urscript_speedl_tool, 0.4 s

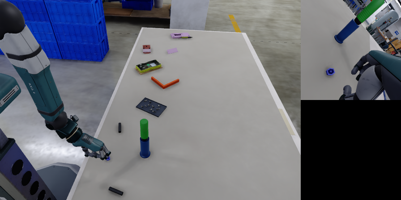R -218 739 473, 5 99 -12, 97 -7 -21, 19, tips 17 23 106, 17 70 108, 6 44 74. Base. Camera 1551, 0 66 75, 100 0 0

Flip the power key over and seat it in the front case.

speedl(in_tool([0.000, 0.002, -0.004, 0.17, 0.18, 0.23]), a=5)
rq_move(202)
set_thumb([0.000, 0.000, 0.000])
set_index([0.000, 0.000, 0.000])
set_middle([0.000, 0.000, 0.000])
set_base([0.000, 0.000, 0.000])
